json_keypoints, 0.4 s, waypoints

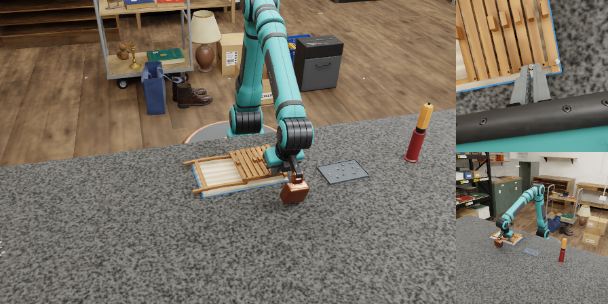R 597 -255 49, -43 12 -89, 27 96 0, 6. Base. Camera 1378 -929 855, -69 43 -58, 53 85 0
{"arm": {"points": [648.6, -269.4, 156.3, 593.0, -267.5, 49.2, 600.1, -242.5, 49.1]}, "base": [0.0, 0.0, 0.000]}

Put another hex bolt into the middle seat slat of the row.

{"arm": {"points": [647.2, -271.6, 154.3, 592.4, -266.7, 47.2, 597.8, -247.5, 47.1]}}
